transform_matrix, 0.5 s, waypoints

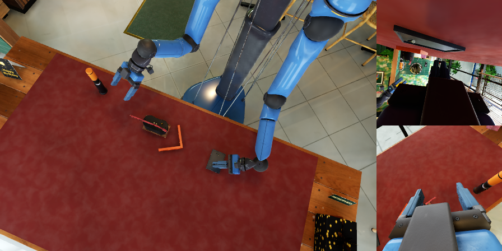R 612 -305 293, 72 -15 -67, -20 -98 0, 84. L 572 236 51, 50 -73 -46, 82 57 -1, 6. Base. Camera 820 144 1154, -29 -13 -95, -59 80 7
right matrix: 0.659 -0.204 0.724 0.612 -0.135 -0.979 -0.154 -0.305 0.740 0.004 -0.673 0.293; gripper: 0.084
left matrix: -0.264 0.824 0.502 0.572 0.376 0.567 -0.733 0.236 -0.888 -0.005 -0.459 0.051; gripper: 0.006
base: 0.000 0.000 0.000

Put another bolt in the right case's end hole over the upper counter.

right matrix: 0.908 -0.203 0.366 0.507 -0.187 -0.979 -0.077 -0.313 0.374 0.001 -0.928 0.181
left matrix: 0.122 0.942 0.314 0.566 0.710 0.138 -0.690 0.155 -0.693 0.307 -0.652 0.072; gripper: 0.000
